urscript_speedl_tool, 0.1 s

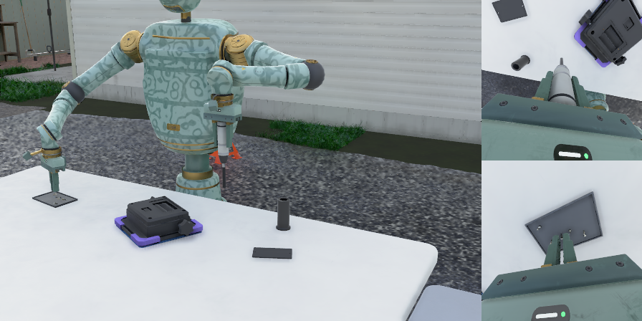R -687 693 1954, -1 100 -1, -64 0 77, 7. L -58 457 1699, 0 100 0, -87 0 50, 34. Base. Camera 742, 0 29 96, 100 1 0

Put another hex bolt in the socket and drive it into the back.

speedl(in_tool([-0.002, -0.002, 0.030, 0.00, 0.00, 0.00]), a=5) # right
rq_move(235) # right
speedl(in_tool([0.000, 0.000, 0.000, 0.00, 0.00, 0.00]), a=5) # left
rq_move(255) # left
set_base([0.000, 0.000, 0.00])
